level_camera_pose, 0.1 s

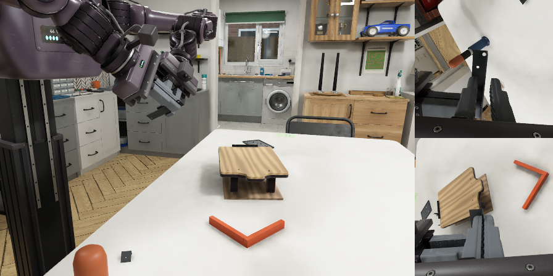R -68 82 602, 62 64 45, -12 64 -76, 1. L -88 96 638, -13 64 -76, 62 65 44, 15. Base. Camera 395, 0 25 97, 100 -1 0
R483521400562564545488564424001 L478524410487564424562565544015 B500500500

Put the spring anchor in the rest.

R483521401562564545488564424000 L478524410488564424562565544000
